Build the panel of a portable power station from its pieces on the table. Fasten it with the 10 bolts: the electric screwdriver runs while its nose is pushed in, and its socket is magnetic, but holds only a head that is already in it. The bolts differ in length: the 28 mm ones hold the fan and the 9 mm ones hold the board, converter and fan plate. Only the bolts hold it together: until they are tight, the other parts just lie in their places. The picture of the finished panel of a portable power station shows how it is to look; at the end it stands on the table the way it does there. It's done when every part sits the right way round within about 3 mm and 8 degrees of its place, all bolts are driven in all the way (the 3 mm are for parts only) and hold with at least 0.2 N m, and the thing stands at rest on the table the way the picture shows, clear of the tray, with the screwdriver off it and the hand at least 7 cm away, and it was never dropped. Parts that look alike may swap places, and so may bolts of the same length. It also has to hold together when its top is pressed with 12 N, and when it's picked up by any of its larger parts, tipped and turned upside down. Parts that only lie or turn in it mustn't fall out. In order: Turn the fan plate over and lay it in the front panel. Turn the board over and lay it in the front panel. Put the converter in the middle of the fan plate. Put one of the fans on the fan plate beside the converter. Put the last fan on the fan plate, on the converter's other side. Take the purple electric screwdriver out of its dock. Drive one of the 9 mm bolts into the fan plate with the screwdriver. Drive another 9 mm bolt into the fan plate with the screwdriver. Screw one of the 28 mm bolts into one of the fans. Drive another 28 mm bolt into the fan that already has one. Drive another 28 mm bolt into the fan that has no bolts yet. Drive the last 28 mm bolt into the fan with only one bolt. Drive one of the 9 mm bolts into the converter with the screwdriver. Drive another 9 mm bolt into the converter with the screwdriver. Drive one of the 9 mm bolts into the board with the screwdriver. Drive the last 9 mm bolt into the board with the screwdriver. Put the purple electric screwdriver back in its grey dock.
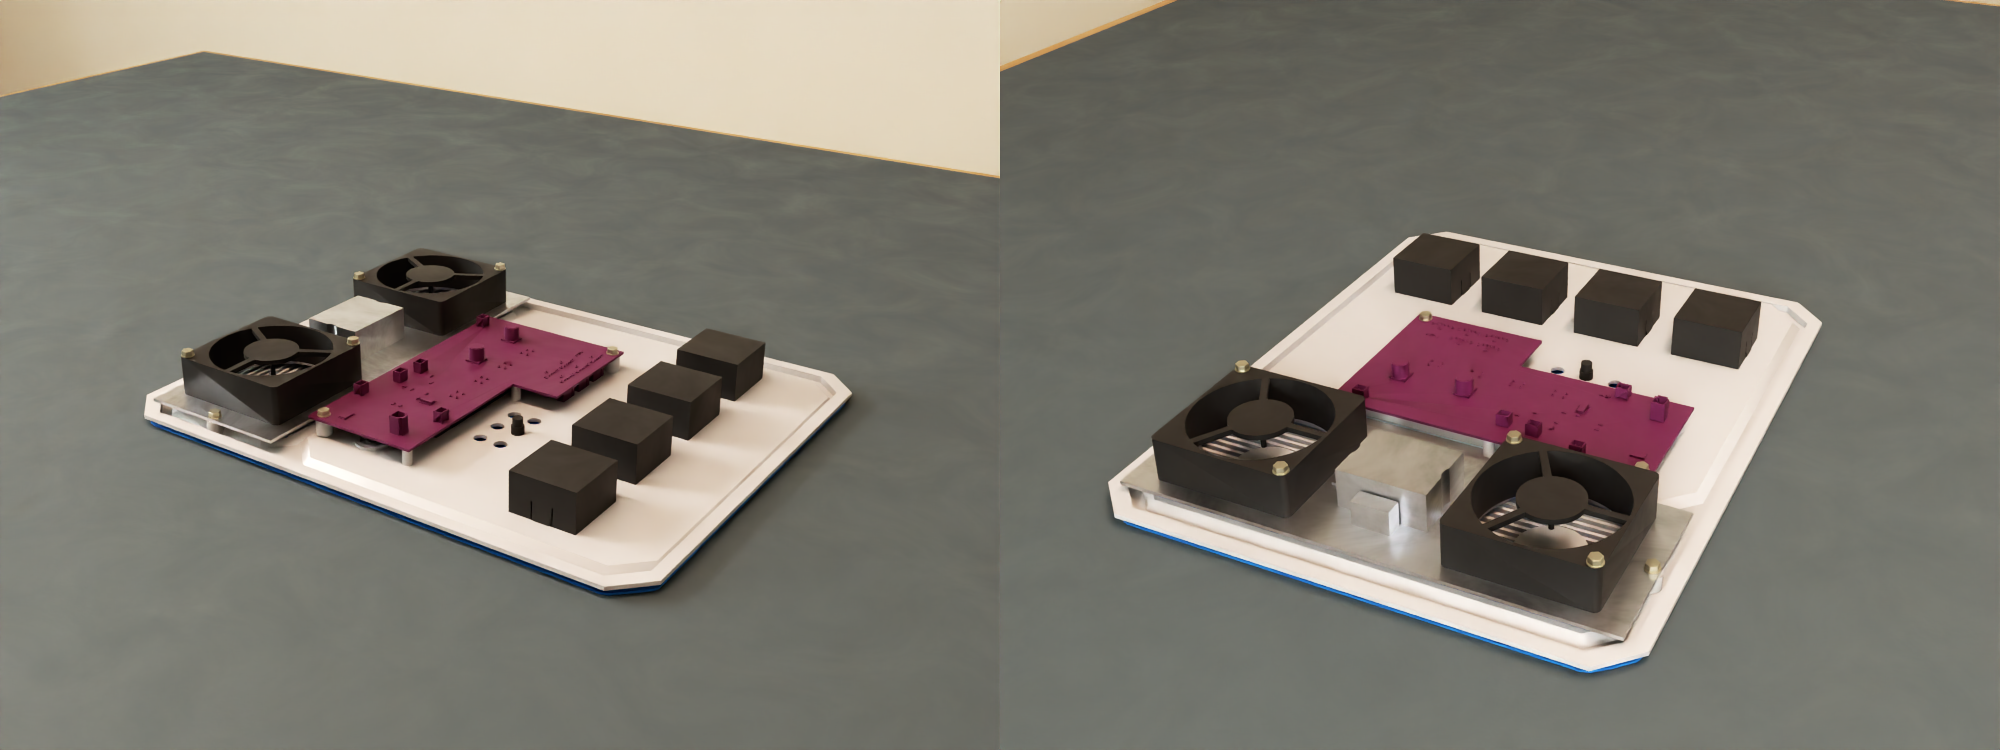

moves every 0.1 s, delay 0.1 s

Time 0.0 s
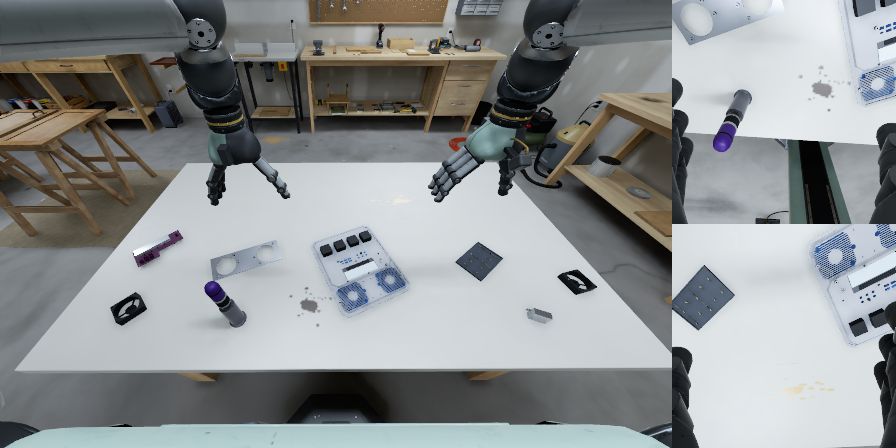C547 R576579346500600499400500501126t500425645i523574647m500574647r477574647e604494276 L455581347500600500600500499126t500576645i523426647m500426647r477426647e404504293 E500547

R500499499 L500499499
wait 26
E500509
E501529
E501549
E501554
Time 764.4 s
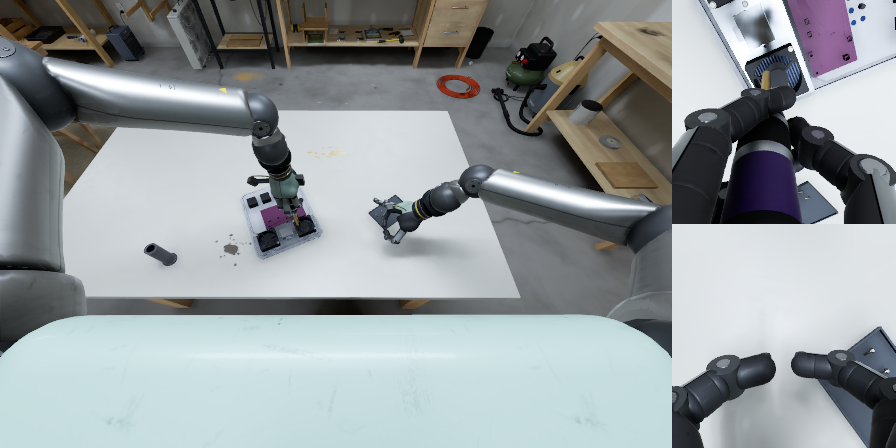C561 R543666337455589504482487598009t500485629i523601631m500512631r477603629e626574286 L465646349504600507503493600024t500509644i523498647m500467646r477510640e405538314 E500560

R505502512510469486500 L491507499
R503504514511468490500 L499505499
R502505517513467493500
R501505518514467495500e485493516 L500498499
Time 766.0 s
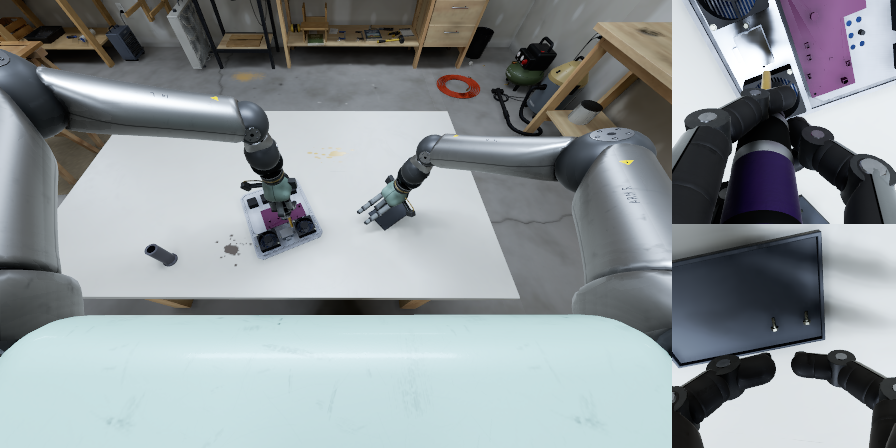C561 R548676365483598513416492447009t500485629i523601631m500512631r477603629e603564308 L463649349504600507502493600024t500509644i523498647m500467646r477510640e404540313 E500560

hold
hold
hold
hold
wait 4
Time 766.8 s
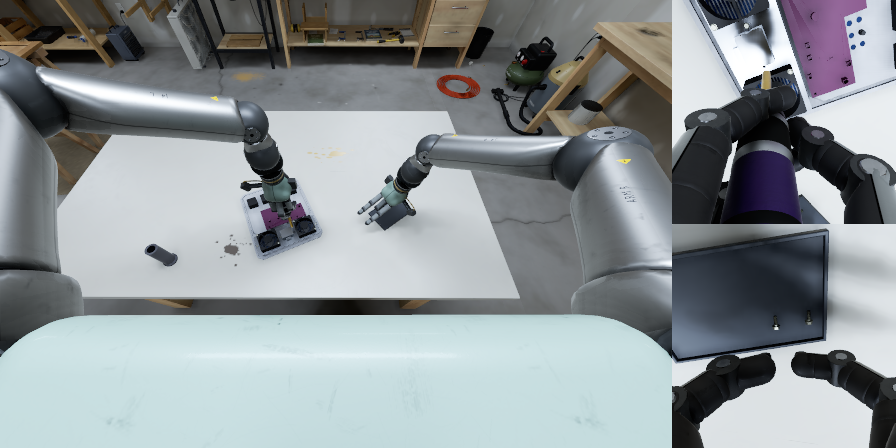C561 R548676365483598513416493446009t500485629i523601631m500512631r477603629e603564308 L463649349504600507502493600024t500509644i523498647m500467646r477510640e404540313 E500560

hold
hold
hold
hold
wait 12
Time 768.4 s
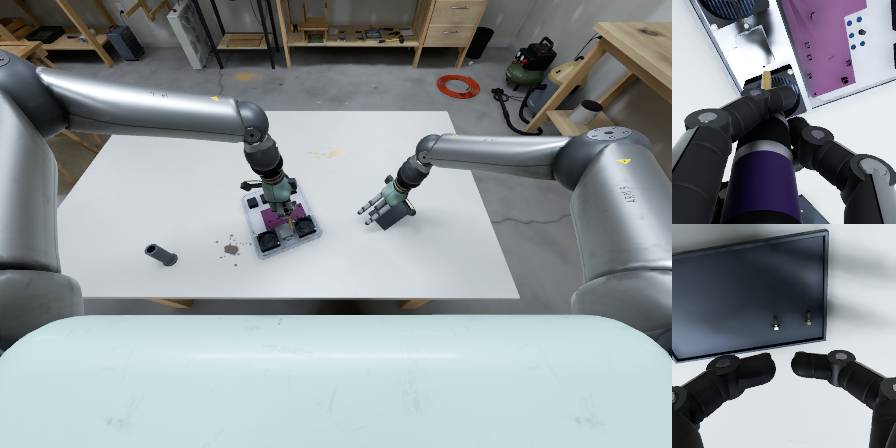C561 R548676365483598513416493446009t500485629i523601631m500512631r477603629e603564308 L463649349504600507502493600024t500509644i523498647m500467646r477510640e404540313 E500560

hold
hold
hold
hold
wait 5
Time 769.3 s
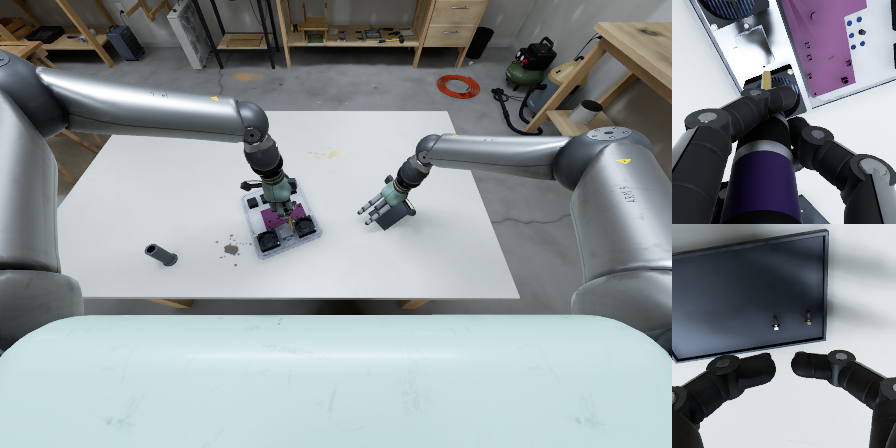C561 R548676365483598513416493446009t500485629i523601631m500512631r477603629e603564308 L463649349504600507502493600024t500509644i523498647m500467646r477510640e404540313 E500560

hold
hold
hold
hold
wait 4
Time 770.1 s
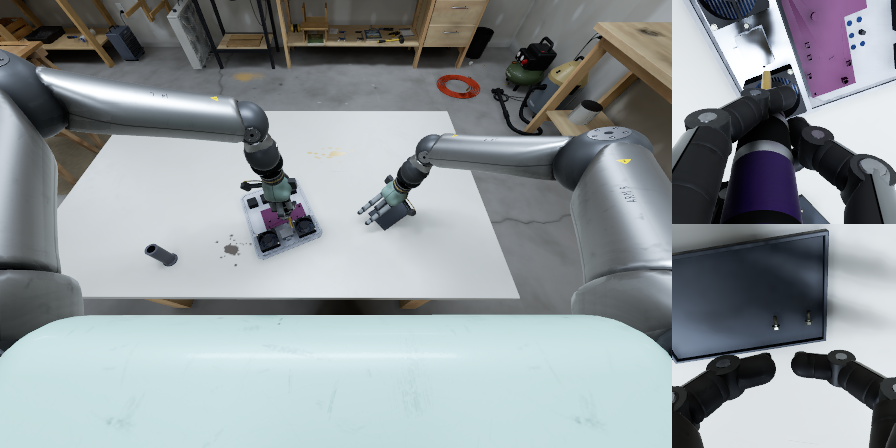C561 R548676365483598513416493446009t500485629i523601631m500512631r477603629e603564308 L463649349504600507502493600024t500509644i523498647m500467646r477510640e404540313 E500560

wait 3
R500501499 L500501499
R500505500 L501504498
R501513500501500500500 L502508498
R501519500 L501512498r500501499
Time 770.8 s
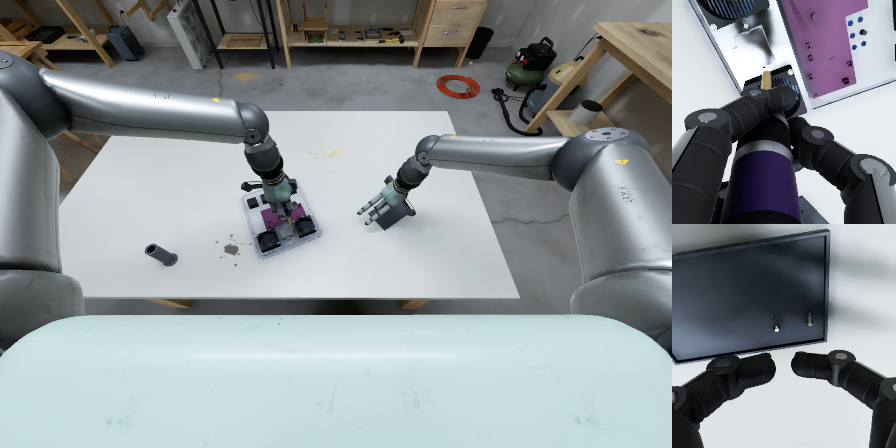C561 R548678365483598513416493446009t500485629i523601631m500512631r477603629e602566309 L463651349504600507502493600024t500509644i523498647m500467646r477510640e404542314 E500560

R501520500501499500500 L500510498
R500517500e489509504 L499505498
R500512500 L499502497
R501507499
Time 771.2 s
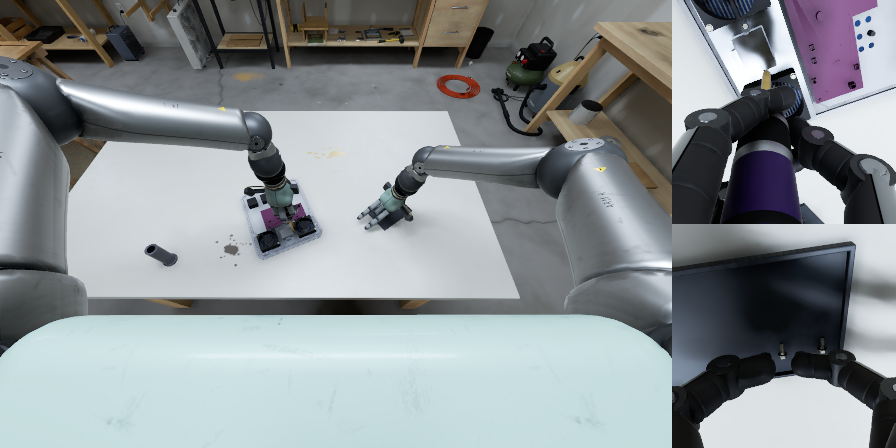C561 R548686366483598514417493445009t500485629i523601631m500512631r477603629e599570309 L463655348504600507502493600024t500509644i523498647m500467646r477510640e405544314 E500560

R500505498 L500499497
R500504499t500501500i500502498m500499500 L501499497
R500502499t500504500m500495500 L501499499
R499502498t500504501 L501499501
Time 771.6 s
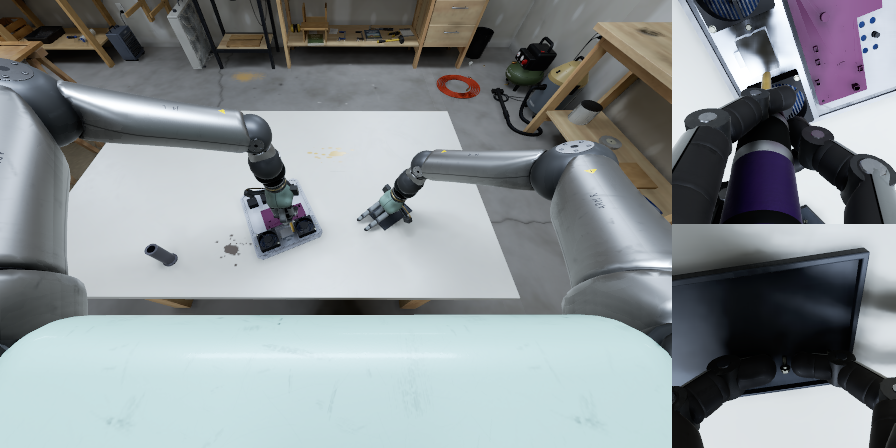C561 R548688366483598514417493445007t500486628i523600631m500512631r477603629e598571309 L464655348504600507502493600024t500509644i523498647m500467646r477510640e405544314 E500560

Rm500495500 L500499501
Rt500503501m500495500 L498498499
Rt500503501 L498498498
Rt500503501 L500498497
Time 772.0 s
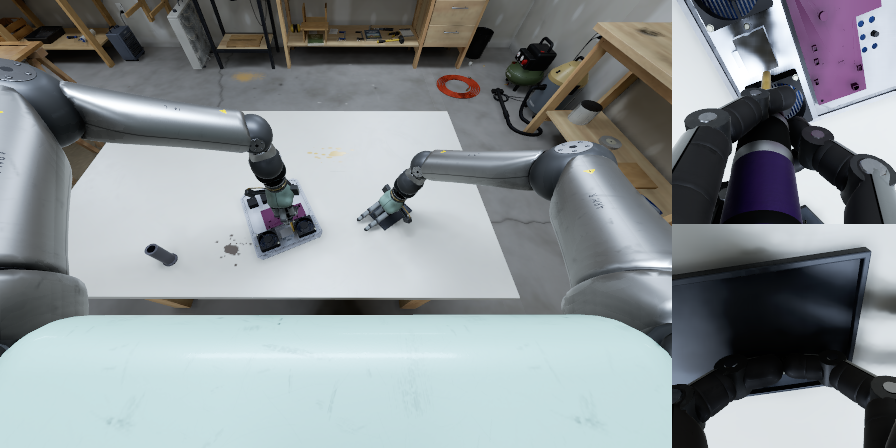C561 R548688366483598514417493445000t500491628i523600632m500506630r477603629e598571309 L463655348504600507502493600024t500509644i523498647m500467646r477510640e405544314 E500560

Rt500499500m500498499 L502499497
Rt500501499i500501499m500495497r500498502 L503499499
R500501498t500502498i500498502m500492495r500494505 L502499501
R500498498t500503498i500494505r500494505 L499499502
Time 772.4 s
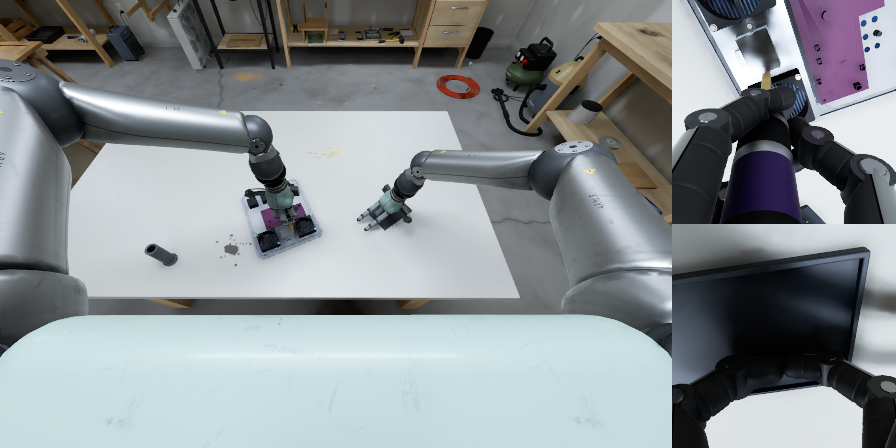C561 R548688366483598514417493445000t500491628i523599632m500506630r477602630e598571309 L464655348504600507502493600024t500509644i523498647m500467646r477510640e405544314 E500560

R500495498i500493505r500494505 L497499500
R500490499t500504498i500493505r500494505 L497499497
R501487500499503500500i500495503r500494505 L499499496
R501488499499507500500i500494504r500494504 L501498496
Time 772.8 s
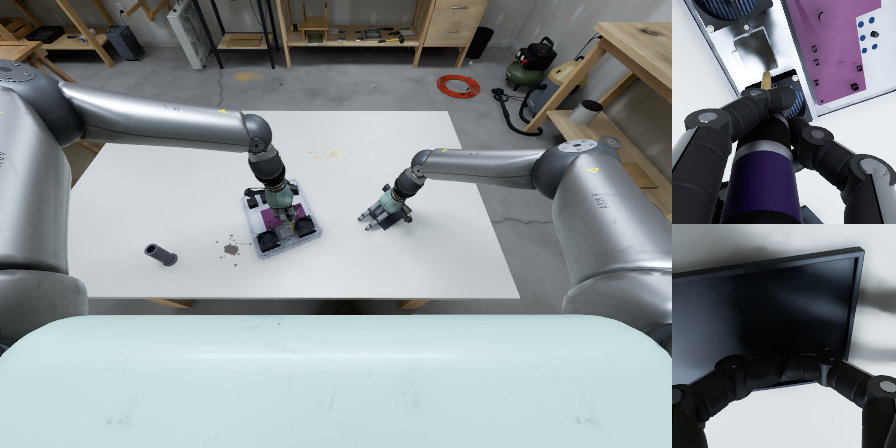C561 R548686366483598514417493445000t500490628i523591638m500505630r477594636e599569309 L463655348504600507502493600024t500509644i523498647m500467646r477510640e404544314 E500560

R502492499498514499500i500493504r500496503 L502499498
R504496500497522499500i500494504r500497502 L501499500r500500501
R505499501496527499500i500496502r500497502 L499500500
R506500500496529499500i500497502r500499501 L499501500
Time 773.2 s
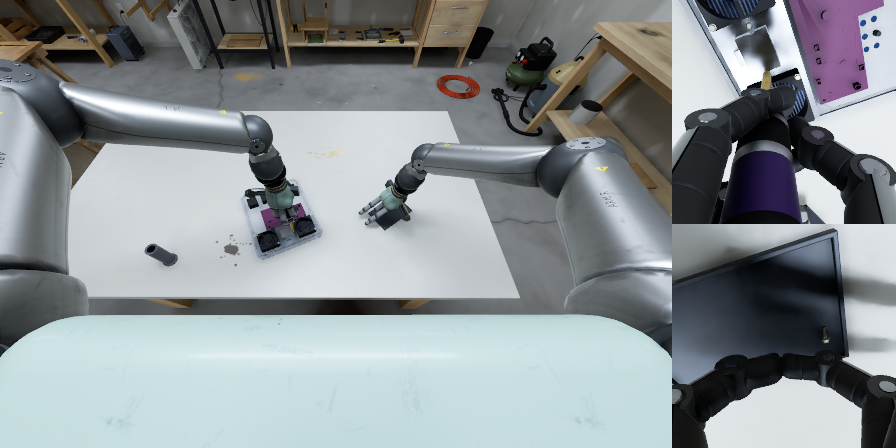C561 R549683366487598514405492469000t500490628i523585642m500505630r477589640e599571309 L464655348504600507502493600024t500508644i523498647m500467646r477510640e405544314 E500560

R504503499498524499500i500498501r500499501 Lr500501499
R503508499499516499500 L499501499500500501500
R502510500499508499500r500500499
R500509500500503499500m500494497r500501499
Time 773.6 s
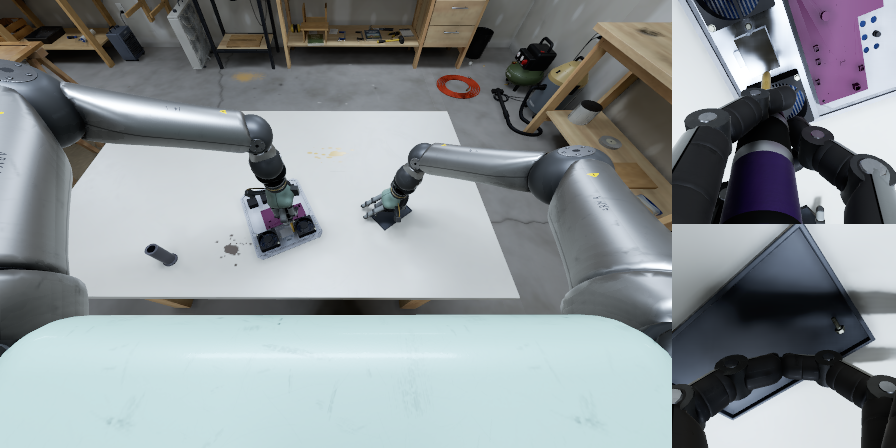C561 R552686366493599514400493500000t500490628i523582644m500505630r477588641e597574309 L464656348503600506502494600024t500508644i523498647m500467646r477510640e405544315 E500560

R499506499t500502499m500497499r500501499
Rt500499500m500501500r500501500
hold
Rt500499500r500499501
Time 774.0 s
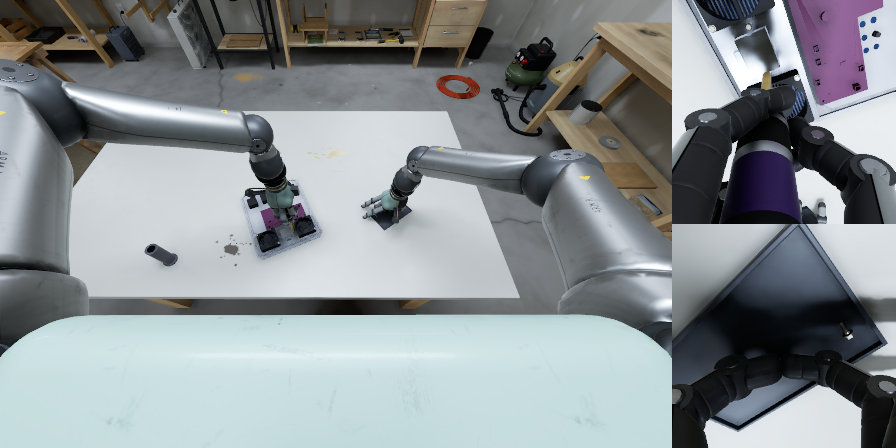C561 R551687367493599514400493501000t500490628i523584643m500505630r477589640e597575309 L463656348503600507502493600024t500508644i523498647m500467646r477510640e405544315 E500560

Rt500498500m500502500
Rt500497500m500503500
Rt500496500m500504500
R499502499t500498500i500498501
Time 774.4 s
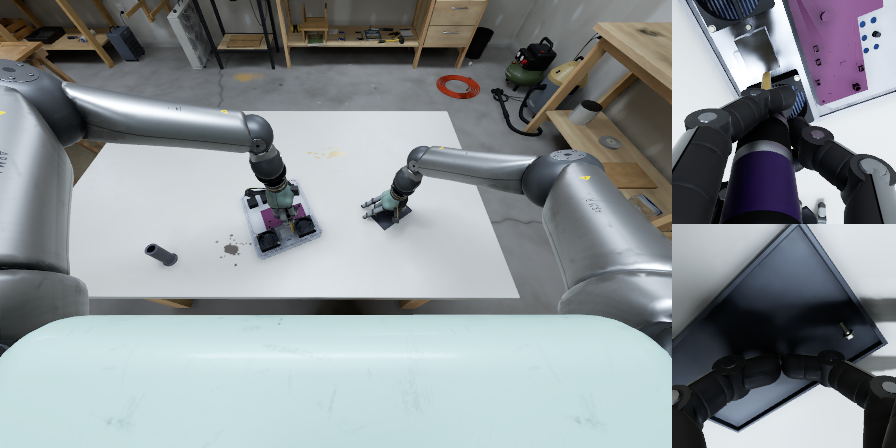C561 R551687367492599513400492501001t500488628i523584643m500507630r477588641e597575309 L464656348503600506502493600024t500508644i523498647m500467646r477510640e405544315 E500560

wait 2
Ri500497502
hold
R500498499
R500493499e498494503
